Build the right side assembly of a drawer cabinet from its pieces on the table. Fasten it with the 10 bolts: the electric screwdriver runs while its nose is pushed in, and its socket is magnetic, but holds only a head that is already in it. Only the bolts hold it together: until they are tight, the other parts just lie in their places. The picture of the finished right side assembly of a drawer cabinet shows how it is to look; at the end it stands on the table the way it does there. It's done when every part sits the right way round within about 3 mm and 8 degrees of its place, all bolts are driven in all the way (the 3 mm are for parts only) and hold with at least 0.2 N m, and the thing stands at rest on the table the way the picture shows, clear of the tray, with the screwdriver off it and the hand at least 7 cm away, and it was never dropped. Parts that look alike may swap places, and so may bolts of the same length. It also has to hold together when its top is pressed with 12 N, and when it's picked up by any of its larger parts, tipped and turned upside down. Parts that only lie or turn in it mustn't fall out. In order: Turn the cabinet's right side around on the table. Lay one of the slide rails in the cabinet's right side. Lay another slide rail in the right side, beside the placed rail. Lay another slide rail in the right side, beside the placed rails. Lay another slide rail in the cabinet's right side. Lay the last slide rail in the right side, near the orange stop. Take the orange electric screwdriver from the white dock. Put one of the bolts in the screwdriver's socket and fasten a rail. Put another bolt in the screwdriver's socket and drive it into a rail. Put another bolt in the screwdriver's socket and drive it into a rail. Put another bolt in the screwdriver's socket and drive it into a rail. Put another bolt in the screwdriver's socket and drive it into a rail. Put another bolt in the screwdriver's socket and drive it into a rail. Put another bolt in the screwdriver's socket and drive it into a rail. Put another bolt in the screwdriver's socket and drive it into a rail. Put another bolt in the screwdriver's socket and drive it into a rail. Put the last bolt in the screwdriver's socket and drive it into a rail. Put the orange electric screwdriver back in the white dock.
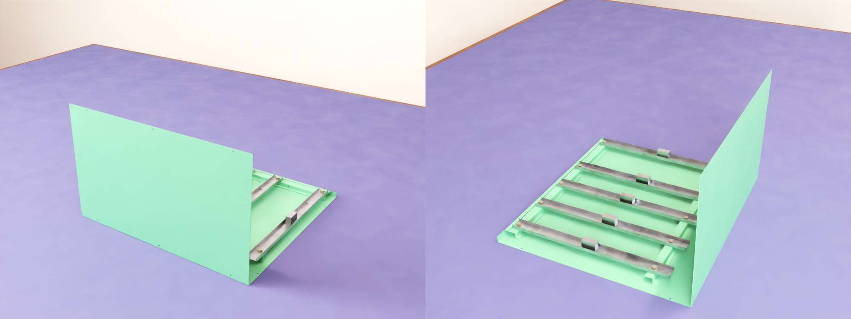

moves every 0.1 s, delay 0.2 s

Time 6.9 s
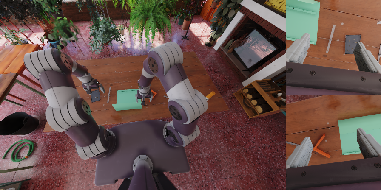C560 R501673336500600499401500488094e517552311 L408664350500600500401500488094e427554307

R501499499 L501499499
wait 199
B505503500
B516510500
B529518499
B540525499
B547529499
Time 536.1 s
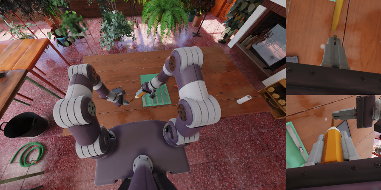C560 R491662343436577493424436491033e535557314 L466692338556582507512500401002e437577317

hold
hold
R500499499
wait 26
R500499498
R499500495
R498502493
R497502495
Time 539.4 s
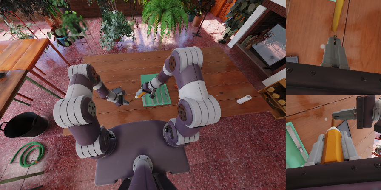C560 R491662342436577493424436491033e534557314 L466692338556582507512500401002e437577317

R497502498 L500498498
R498502499
R498501499 L500499499
R498501499
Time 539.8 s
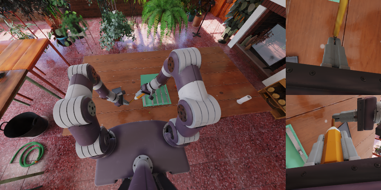C560 R489664341436577493424436491033e533558315 L466692338556582507512500401002e437577317

R498501499
R498502499
R498503499
R498502499
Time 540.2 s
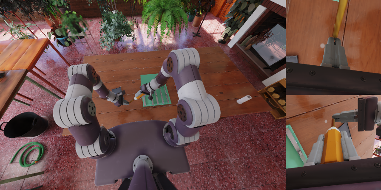C560 R489665341436577493424436491033e533558315 L466692338556583507512500401002e437577317

R498502499
hold
hold
R499500499501501500500
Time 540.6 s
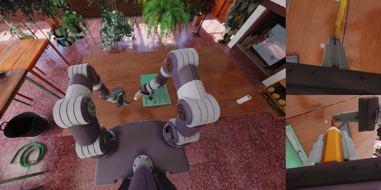C560 R488666341436577493424436491033e533559316 L466692338555583507512500401002e437577317

R500498499
R501498499
hold
hold
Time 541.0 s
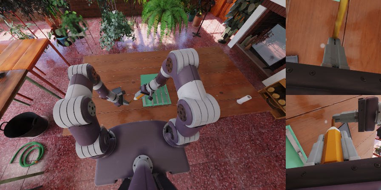C560 R489665341436577493424436491033e533559315 L466692338556583507512500401001e437577317

hold
hold
hold
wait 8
L501500499500500500515
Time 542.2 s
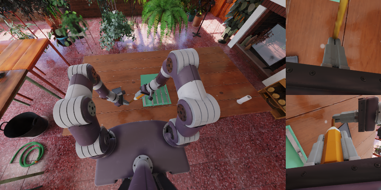C560 R489665341436577493424436491033e533559315 L466692338556583507512500401001e437577317

L501500499500500500508
hold
hold
R504496500 L500500499501501500500
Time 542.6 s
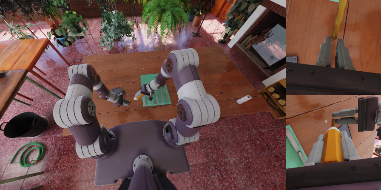C560 R488666341436577494424436491033e533559315 L467692338556583507512500401009e437577317

R515490503499501500500 L501507500502504501500
R528485507498503498500 L505512501505509503500
R540485513496506495500 L521509504510517507500
R548487517494508493500 L536503507514523511540
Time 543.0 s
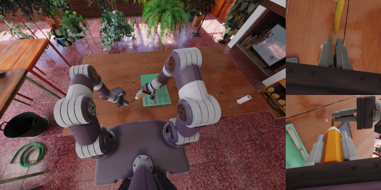C560 R495662343437577494423437493033e537556314 L468695338555583506506503400009e438580318

R553490518494509491500 L546499507515528514540
R556492516495510490500 L549498507514530515530
R557493513495510488500 L548497507512531516500
R556494510495511487500 L547496507510532516500
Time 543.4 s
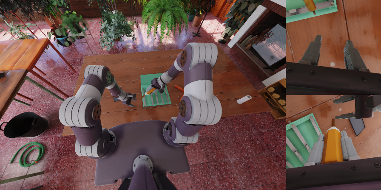C560 R519658351448585495415448510032e545552314 L487696342538593504459520411060e457578316

R554496506496511487500 L546496507508532516500
R552494502497510487500 L545496507506531515500
R554493498497510487500 L547495508505531513500
R556492495498511486500 L548494510504532513500
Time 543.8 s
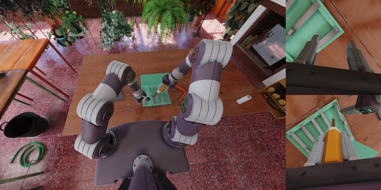C560 R539656353462592496410464524033e552549312 L504695345519598501423515438060e480575318

R557492490498512486500 L545496510503531511500
R556493487498512487500 L538499508502527509500
R554492484499512487500 L527505504501519505500
R487500502500498502500 L491499498500495498500
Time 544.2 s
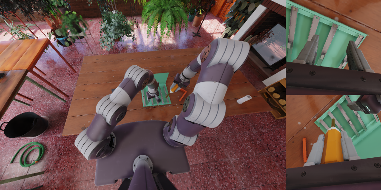C560 R563654350479598498410481540032e557546307 L523694349502600500402502478060e495582315

hold
R478500504500496503500
R499497499
hold
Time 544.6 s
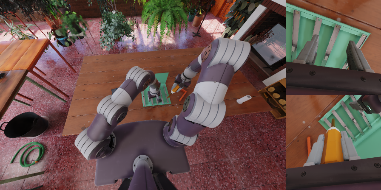C560 R560654351477597498410480539033e558547308 L522694349504600500404504474060e495581315

R505497497500501499500 L504500499500501500500
R518494493500504496500 L513505500500508502500
R533492489500506492500 L521508500501514504500
R541492485499508491500 L516506499501510503500
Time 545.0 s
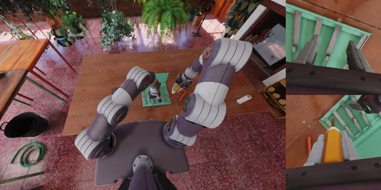C560 R563654350479598498411481541033e558546307 L524695349502600500402502478060e495583315

R544492483499509490500
R546491479499510490500 L500499499
R547490477500511491500
R543490481500510493500
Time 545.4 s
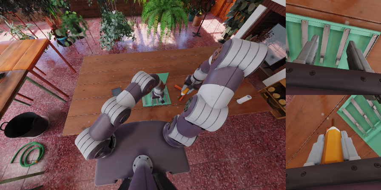C560 R582651343492600499415493552033e561544301 L528697349499600500401499487060e498587314

R536492488500508495500
R520495494
R506497498500501498500
hold
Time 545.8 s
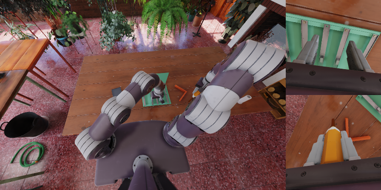C560 R597649338499600500421499561033e565543298 L528697349500600500401500487060e498587315

hold
hold
hold
hold
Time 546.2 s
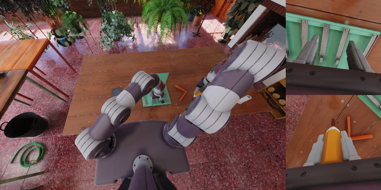C560 R597649338500600500421500561033e565543298 L528697349500600500401500487060e498587315

hold
hold
hold
hold
hold
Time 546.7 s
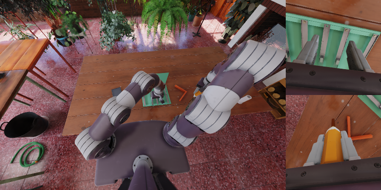C560 R597649338500600500421500561033e565543298 L528697349500600500401500487060e498587315

hold
hold
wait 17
L498501499500501500460
L497505500500501500460
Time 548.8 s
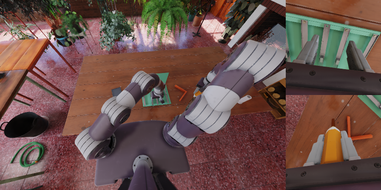C560 R597649338500600500421500561033e565543298 L528697349500600500401500487060e498587315

L497509501500501500460
L497512501500501499487
L497512500
L497511499
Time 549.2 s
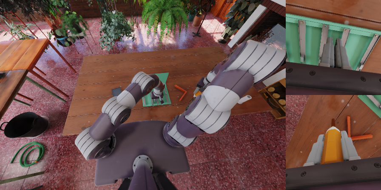C560 R597649338500600500421500561033e565543298 L527701350500600500401500489004e498590316

L498510499
L499508500
L499506500
L499505499
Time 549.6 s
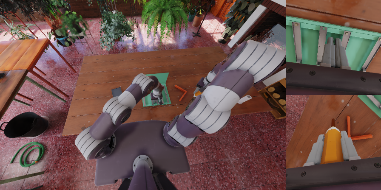C560 R597649338500600500421500561033e565543298 L527705350500600500401500489004e498593317

L500504499
L499503500
L499502500
hold
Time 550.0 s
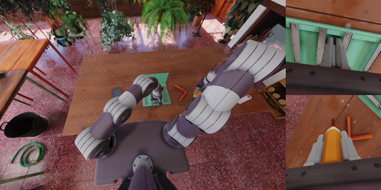C560 R597649338500600500421500561033e565543298 L527708350500600500401500489004e499595317

hold
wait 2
L499499499500500500507
hold
hold
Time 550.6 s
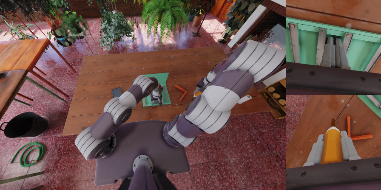C560 R597649338500600500421500561033e565543298 L527708350500600500401500489004e499596317

hold
hold
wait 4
L499499499501500500505
hold
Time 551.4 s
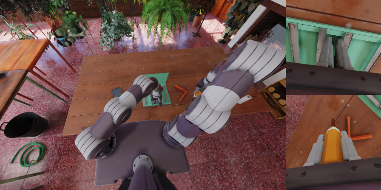C560 R597649338500600500421500561033e565543298 L527708350500600500401500489011e499596317

hold
hold
hold
hold
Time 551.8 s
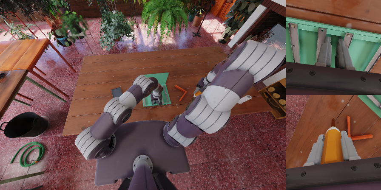C560 R597649338500600500421500561033e565543298 L527708350500600501401500489015e499596317

hold
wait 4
L499499499500500500495
hold
L499498499
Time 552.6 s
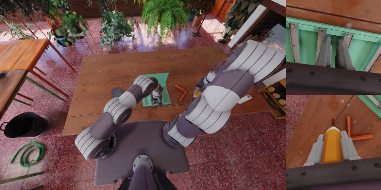C560 R597649338500600500421500561033e565543298 L527708350500600500401500489009e499596317

L499494499
L500490499
L500485499
L500480498500500500540
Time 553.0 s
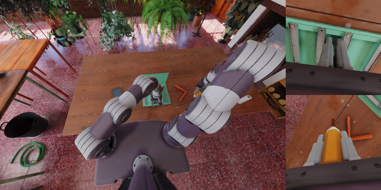C560 R597649338500600500421500561033e565543298 L527707350500600500401500489009e498594317

L500480498500500500540
L500481499500500500536
L499486499
L499491499
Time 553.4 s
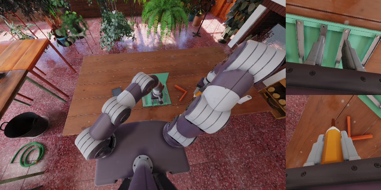C560 R597649338500600500421500561033e565543298 L527699350500600501401500489060e498588315

hold
L499498499
L499499499
hold
